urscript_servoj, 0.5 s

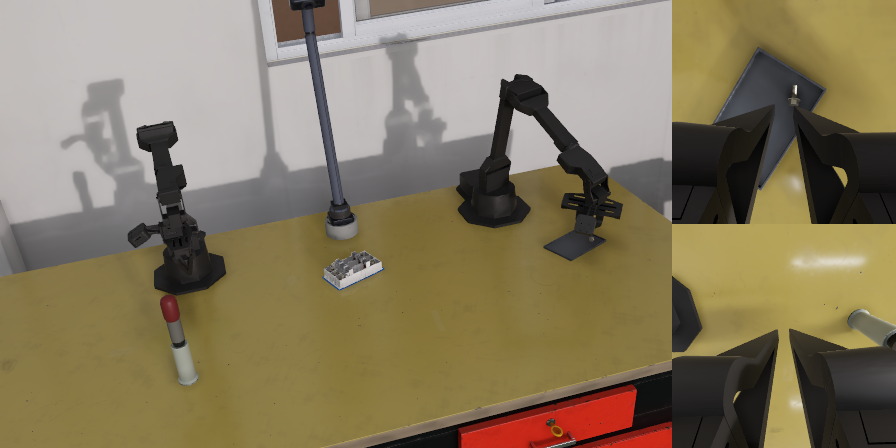R joints 3 -12 110 0 82 91, 353 -454 189, 0 0 -100, 100 4 0, 9. L joints -18 12 110 -17 75 -51, 345 622 61, -35 19 -92, 63 77 -9, 16. Camera 1875 -344 1095, -86 15 -49, 23 97 -10
servoj([0.0545, -0.2097, 1.9175, 0.0010, 1.4299, 1.5813]) # right
rq_move(220) # right
servoj([-0.3097, 0.2109, 1.9260, -0.3001, 1.3112, -0.8921]) # left
rq_move(194) # left

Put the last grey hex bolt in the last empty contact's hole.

servoj([-0.1542, 0.3647, 1.8425, -0.4869, 1.4263, -0.6718]) # left
rq_move(195) # left
